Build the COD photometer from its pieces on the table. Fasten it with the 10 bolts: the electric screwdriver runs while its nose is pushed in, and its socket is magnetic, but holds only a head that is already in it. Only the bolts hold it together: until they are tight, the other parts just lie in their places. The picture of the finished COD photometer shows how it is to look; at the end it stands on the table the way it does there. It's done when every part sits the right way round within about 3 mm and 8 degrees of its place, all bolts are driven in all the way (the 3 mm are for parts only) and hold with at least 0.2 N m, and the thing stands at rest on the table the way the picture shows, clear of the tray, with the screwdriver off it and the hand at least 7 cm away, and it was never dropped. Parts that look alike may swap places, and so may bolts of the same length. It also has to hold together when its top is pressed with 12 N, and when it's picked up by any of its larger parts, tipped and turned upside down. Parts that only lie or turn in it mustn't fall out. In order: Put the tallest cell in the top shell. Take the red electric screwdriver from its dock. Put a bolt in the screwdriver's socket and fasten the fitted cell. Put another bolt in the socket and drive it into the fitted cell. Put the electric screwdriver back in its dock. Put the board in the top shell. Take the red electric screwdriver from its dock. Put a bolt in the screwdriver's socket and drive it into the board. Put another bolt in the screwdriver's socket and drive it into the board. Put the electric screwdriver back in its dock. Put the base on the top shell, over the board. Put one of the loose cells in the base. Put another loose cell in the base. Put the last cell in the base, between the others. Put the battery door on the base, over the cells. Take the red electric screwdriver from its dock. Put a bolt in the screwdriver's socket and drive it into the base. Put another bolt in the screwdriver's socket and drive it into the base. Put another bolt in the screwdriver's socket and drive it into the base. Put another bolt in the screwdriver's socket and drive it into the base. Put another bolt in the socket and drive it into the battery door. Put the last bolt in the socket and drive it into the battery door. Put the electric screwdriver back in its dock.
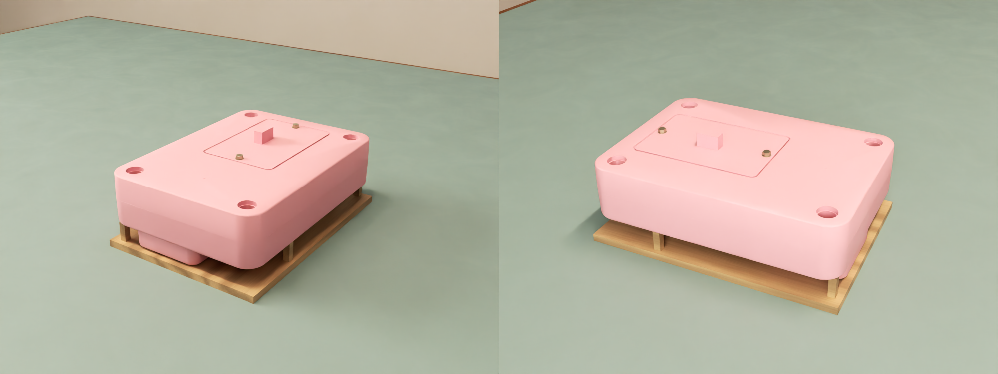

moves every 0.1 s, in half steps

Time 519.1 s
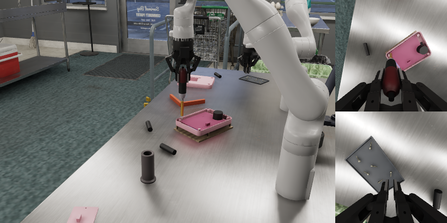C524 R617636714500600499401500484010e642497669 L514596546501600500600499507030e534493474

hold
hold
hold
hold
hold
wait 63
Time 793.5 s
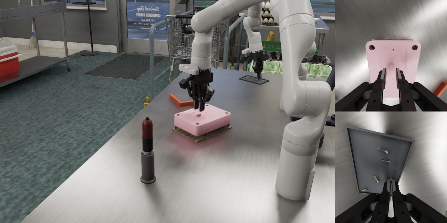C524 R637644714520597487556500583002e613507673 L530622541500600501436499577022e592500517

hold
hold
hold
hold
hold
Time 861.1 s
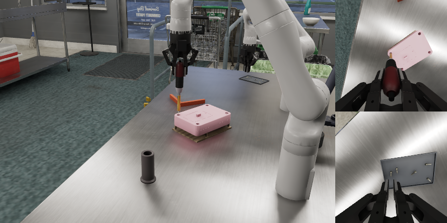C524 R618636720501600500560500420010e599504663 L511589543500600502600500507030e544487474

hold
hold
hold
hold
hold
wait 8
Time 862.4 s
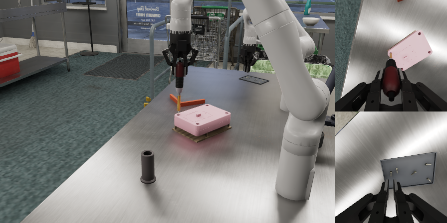C524 R618636720501600500560500420010e599504663 L511589543500600502600500507030e544487474

hold
hold
hold
hold
hold
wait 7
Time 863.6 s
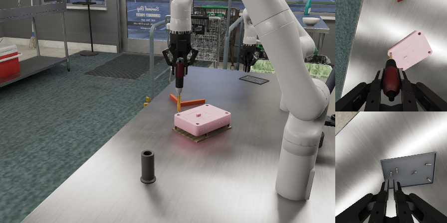C524 R618636720501600500560500420010e599504663 L511589543500600502600500507030e544487474

hold
hold
hold
hold
hold
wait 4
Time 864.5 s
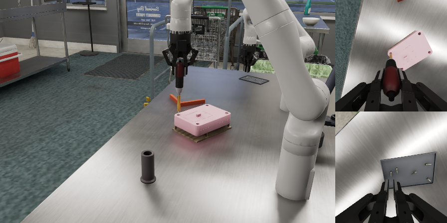C524 R618636720501600500560500420010e599504663 L511589543500600502600500507030e544487474

hold
hold
hold
hold
hold
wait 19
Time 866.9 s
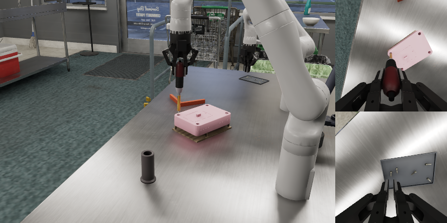C524 R618636720501600500560500420010e599504663 L511589543500600502600500507030e544487474

hold
hold
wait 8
R498508499500502500500 L498504499
R498522499 L498510499498500499500
R500534497500502500500 L498514499
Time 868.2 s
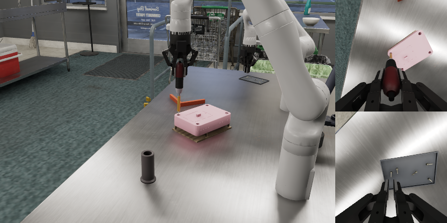C524 R618638720501600500559500419010e599505664 L511590543500600502600500507030e543488474

R500536500 L500514500
R497528500500502500500 L500510500
R498520499500502500500 L500508500
R500512500 L500504500
R500510500
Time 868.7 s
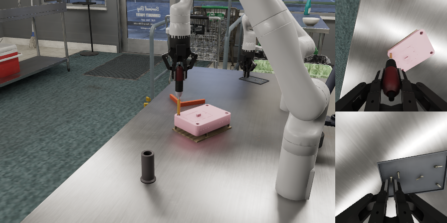C524 R618644719501600500558500419010e598509667 L511593543500600502600499507030e543488475

R500508500
hold
R500502500
R500502500500500500495
R500502500500500500495
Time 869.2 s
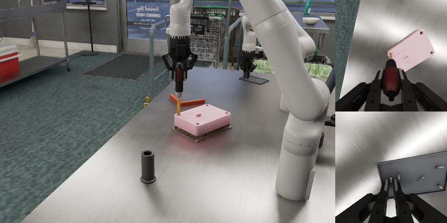C524 R618645719501600500558500419010e598509667 L511593543500600502600499507030e543488475

R500502500500500500495
R500502500500500500494
hold
hold
hold
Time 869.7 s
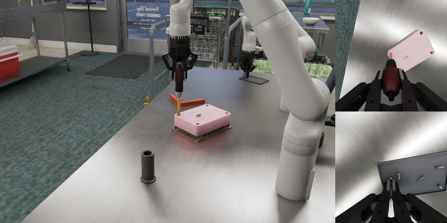C524 R618645719501600500558500419002e598509667 L511593543500600502600499507030e543488475

hold
hold
hold
hold
hold
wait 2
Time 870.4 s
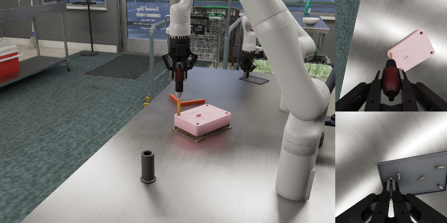C524 R618645720501600500558500419002e598509667 L511593543500600502600499507030e543488475

hold
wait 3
L499500502
L499502502
L500502500
L500502500
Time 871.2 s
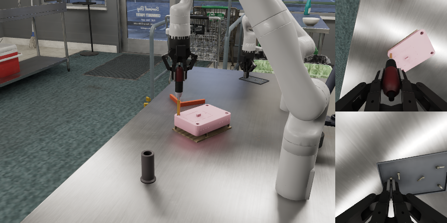C524 R618645720501600500558500419002e598509667 L511594543500600502600499507030e542489475

L500502500
L500504500
L500506500e491504498
hold
L498508499
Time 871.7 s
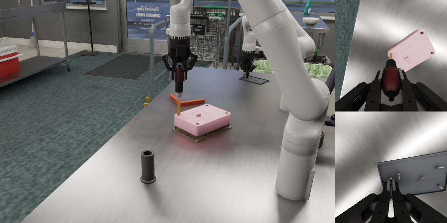C524 R618645720501600500558500419002e598509667 L511594543500600501600500507030e541489475

L501508498500500500500
L501508498
hold
L500508500
hold
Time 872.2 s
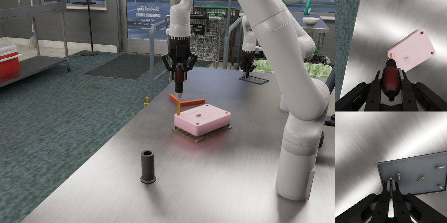C524 R618645720501600500558500419002e598509667 L511594543500600502600500507030e541489475

hold
hold
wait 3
L501506498
L501502498
L501498498
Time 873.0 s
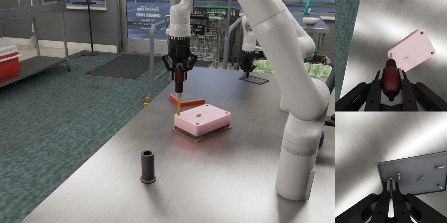C524 R618645720501600500558500419002e598509667 L511594543500600502600500507030e542489475

L500494500
L500490500
L500486500
L500488500
L500492500
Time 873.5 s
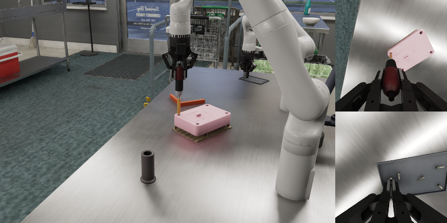C524 R618645720501600500558500419002e598509667 L511592543500600501600500507030e542488474

hold
hold
hold
hold
hold
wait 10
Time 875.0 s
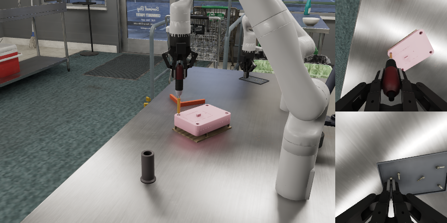C524 R618645720501600500558500419002e598509667 L511592543500600501600500507030e542488474

hold
hold
hold
hold
hold
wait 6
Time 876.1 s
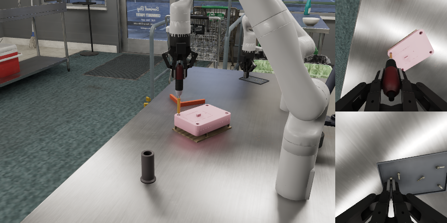C524 R618645720501600500558500419002e598509667 L511592543500600501600500507030e542488474

hold
hold
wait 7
L500500500
L500504500
L500506500
